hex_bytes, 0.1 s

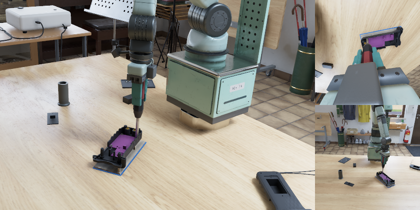R -29 477 1115, 0 100 0, -33 0 -95, 30. Camera 1405, 2 40 91, 100 -6 0

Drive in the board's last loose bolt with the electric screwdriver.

800800800800800800FF5
